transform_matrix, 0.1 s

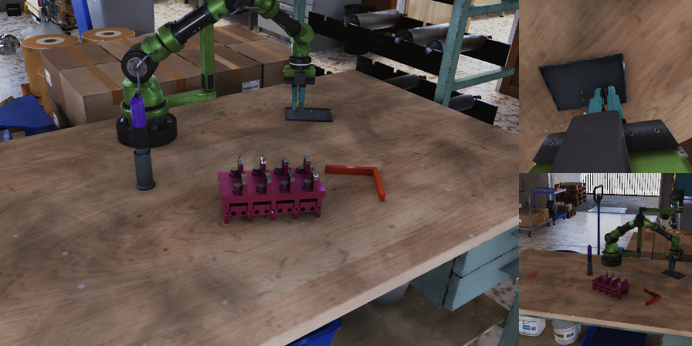R 84 475 28, 8 -5 -100, -55 -83 0, 11. Camera 1270 -463 631, -72 49 -49, 55 84 2
matrix: 0.829 -0.553 0.080 0.084 -0.551 -0.833 -0.051 0.475 0.095 -0.002 -0.995 0.028; gripper: 0.011

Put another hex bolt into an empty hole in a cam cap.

matrix: 0.835 -0.545 0.081 0.084 -0.542 -0.839 -0.051 0.475 0.095 -0.002 -0.995 0.023
